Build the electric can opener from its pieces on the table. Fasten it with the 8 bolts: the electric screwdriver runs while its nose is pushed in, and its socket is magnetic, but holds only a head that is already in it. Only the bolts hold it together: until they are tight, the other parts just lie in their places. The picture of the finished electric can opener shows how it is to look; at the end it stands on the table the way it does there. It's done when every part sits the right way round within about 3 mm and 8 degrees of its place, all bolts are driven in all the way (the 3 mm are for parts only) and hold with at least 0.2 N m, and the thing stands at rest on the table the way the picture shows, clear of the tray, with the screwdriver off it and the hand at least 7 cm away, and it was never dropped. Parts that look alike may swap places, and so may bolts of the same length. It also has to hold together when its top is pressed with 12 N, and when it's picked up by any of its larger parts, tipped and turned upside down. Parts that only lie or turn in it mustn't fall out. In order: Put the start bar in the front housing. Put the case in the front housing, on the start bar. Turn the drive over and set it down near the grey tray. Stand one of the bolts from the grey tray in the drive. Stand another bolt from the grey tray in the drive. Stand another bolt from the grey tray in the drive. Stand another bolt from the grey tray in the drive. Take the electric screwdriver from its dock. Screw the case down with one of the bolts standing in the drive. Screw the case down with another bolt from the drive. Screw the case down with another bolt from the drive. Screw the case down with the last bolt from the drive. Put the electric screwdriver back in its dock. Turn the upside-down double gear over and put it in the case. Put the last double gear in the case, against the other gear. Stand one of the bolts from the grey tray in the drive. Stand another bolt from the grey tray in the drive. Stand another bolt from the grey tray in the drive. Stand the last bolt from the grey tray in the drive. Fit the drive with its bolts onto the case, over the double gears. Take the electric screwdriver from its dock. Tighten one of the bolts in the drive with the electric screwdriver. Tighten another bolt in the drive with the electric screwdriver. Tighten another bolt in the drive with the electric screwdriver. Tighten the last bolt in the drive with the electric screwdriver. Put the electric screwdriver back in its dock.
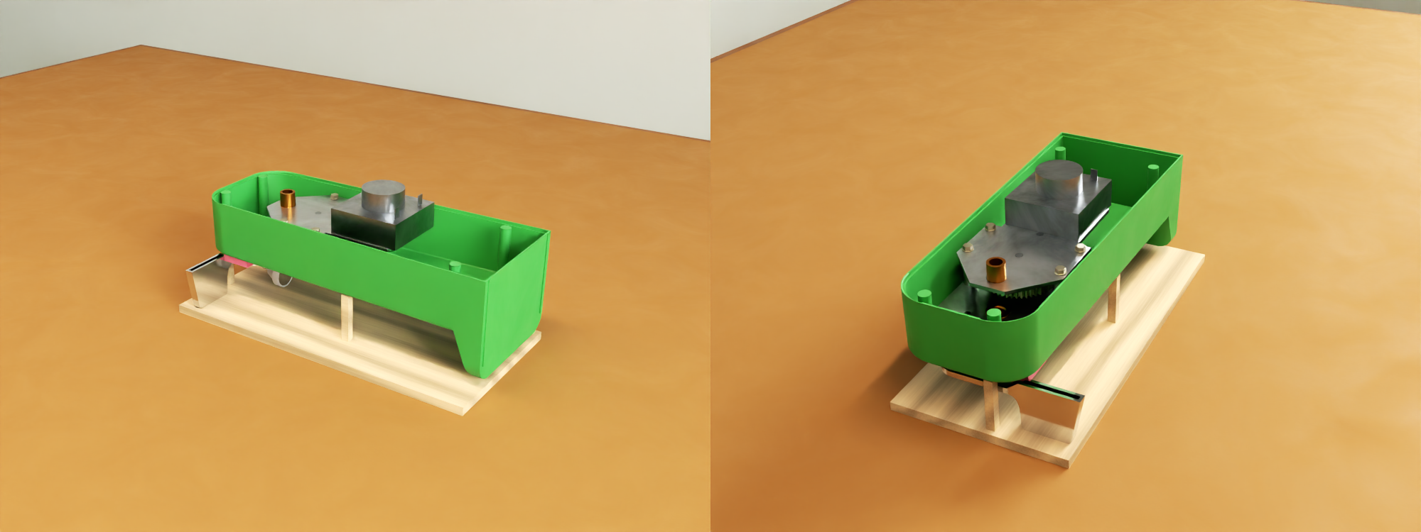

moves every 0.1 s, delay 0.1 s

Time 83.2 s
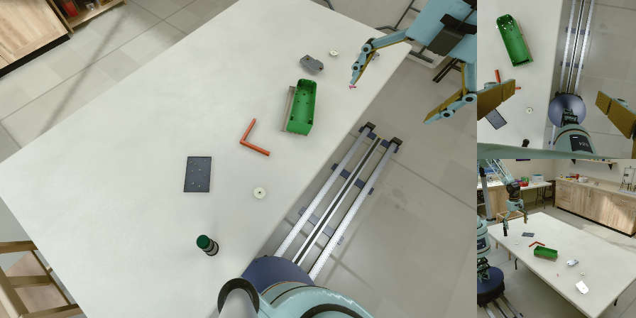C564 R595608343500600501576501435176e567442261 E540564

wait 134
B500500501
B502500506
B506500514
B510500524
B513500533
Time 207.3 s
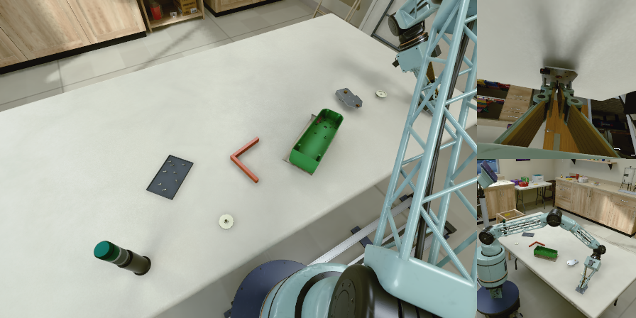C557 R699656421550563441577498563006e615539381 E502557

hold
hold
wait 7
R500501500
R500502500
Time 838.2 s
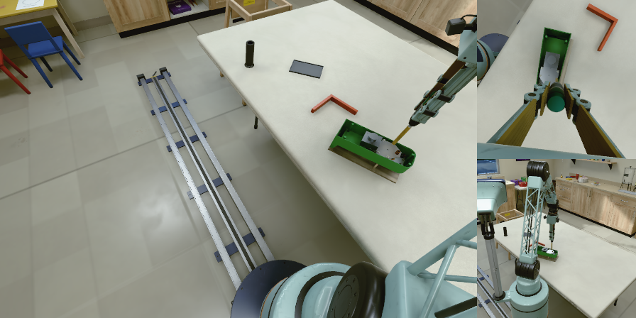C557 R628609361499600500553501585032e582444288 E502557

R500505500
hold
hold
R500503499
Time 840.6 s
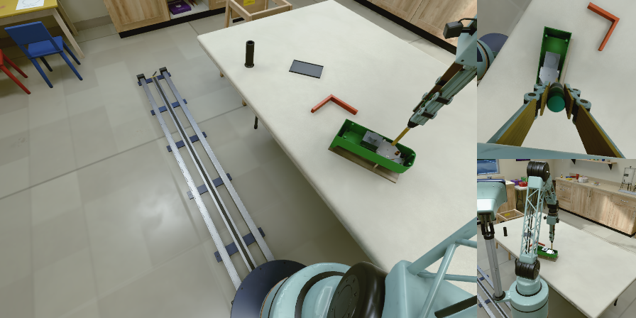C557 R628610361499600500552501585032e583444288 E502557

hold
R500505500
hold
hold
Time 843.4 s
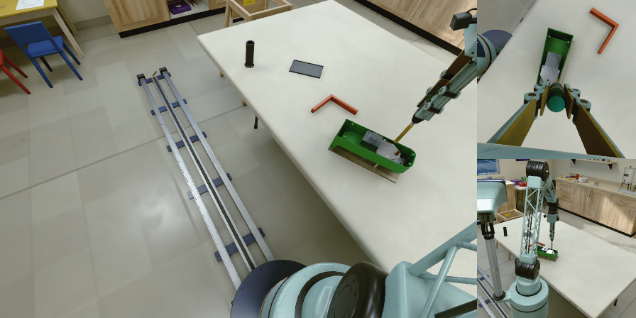C557 R628606361499600500547501588032e581443285 E502557

hold
hold
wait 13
R498496501
R496490503
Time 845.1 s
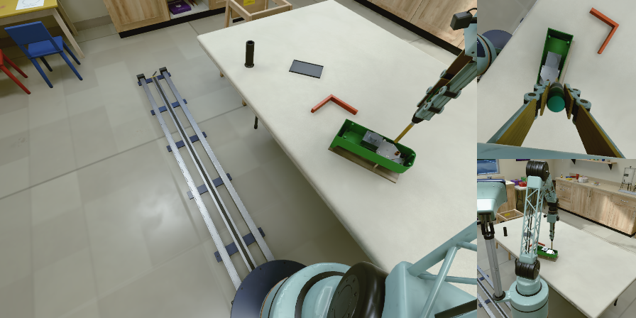C557 R627605361499600500547501588032e581443285 E502557

R491490506
R486498511
R486508511500500501500
R492511506
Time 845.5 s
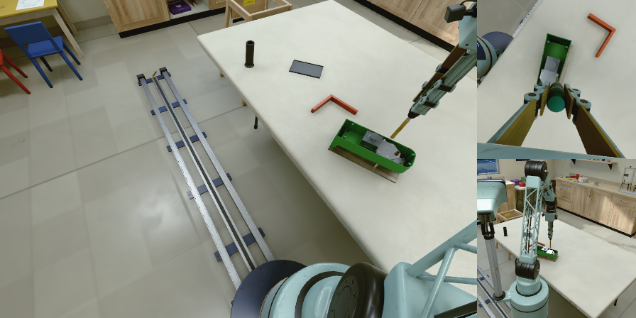C557 R623604364500600499547501588032e579443286 E502557

R498508501
R500503499
hold
hold
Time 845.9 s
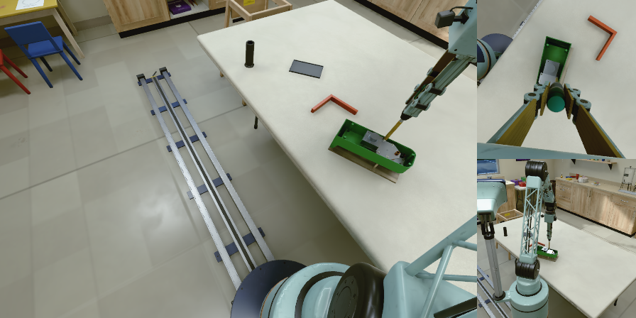C557 R622607365498600500547501588032e580444288 E502557

hold
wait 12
R500501500
R501503500
R501503501
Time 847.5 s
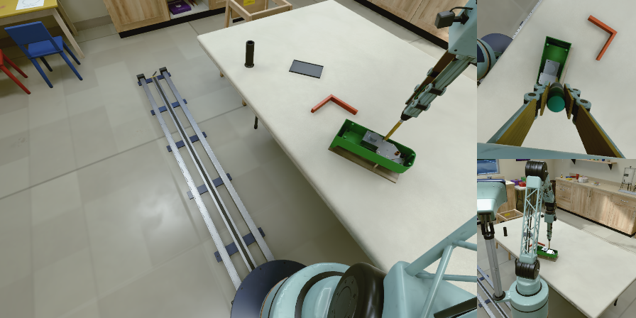C557 R622607365499600500547501588032e580444288 E502557

R500502500
R500502500
R500502500
R500503500
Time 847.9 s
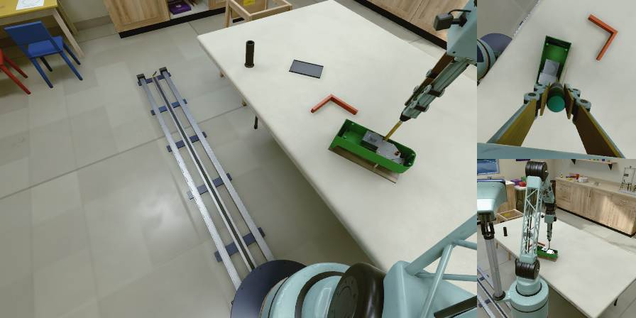C557 R622608365499600500547501588032e580444289 E502557

R500503500
R500504500
hold
R499504500
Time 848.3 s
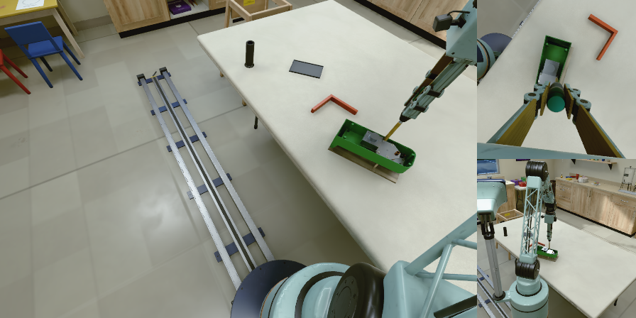C557 R622609365498600499547501588032e581444289 E502557

hold
R500503499
R500503499
R500504500
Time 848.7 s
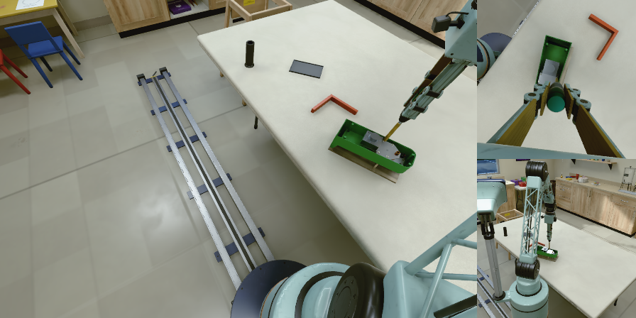C557 R622609365498600500547501588032e581444289 E502557

R500504500
R500504500
R500504499
hold
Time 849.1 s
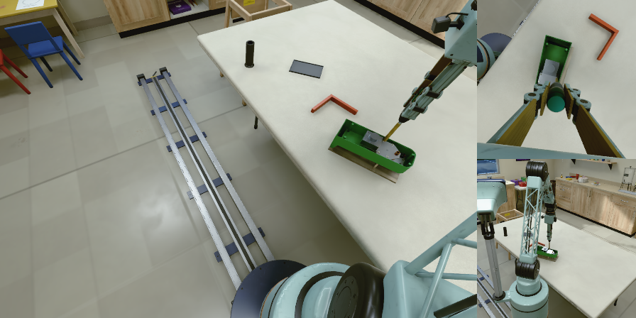C557 R622610365498600500547501588032e581444290 E502557

R499504500
hold
R500505500
hold
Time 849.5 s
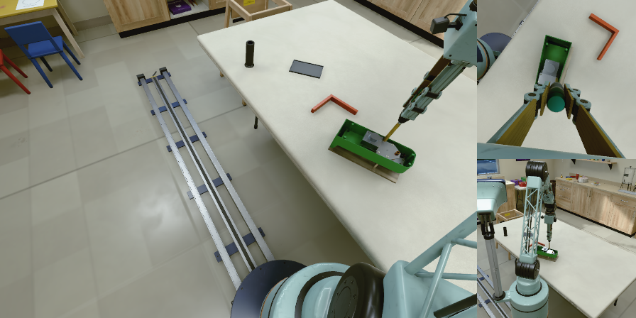C557 R622610365499600499547501588032e581445290 E502557

hold
hold
hold
hold
